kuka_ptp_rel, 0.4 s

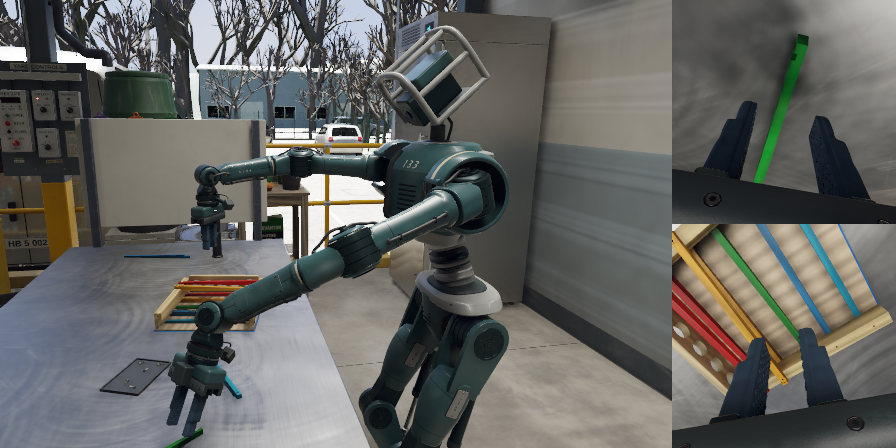R joints 92 33 -100 52 -83 84 -128, 613 -301 990, 1 0 -100, 54 84 1, 24. L joints 75 22 -111 41 -106 51 -108, 660 311 805, 34 26 -91, -61 79 0, 42. Torso joints 442. Base. Camera 564 1173 1387, -22 -95 -22, -97 22 1

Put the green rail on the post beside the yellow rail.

R: PTP_REL {A1 -0.02, A2 -0.03, A3 0.01, A4 -0.09, A5 0.01, A6 0.00, A7 -0.06}
L: PTP_REL {A1 -0.71, A2 -0.66, A3 0.21, A4 -1.69, A5 0.38, A6 -0.54, A7 -0.93}
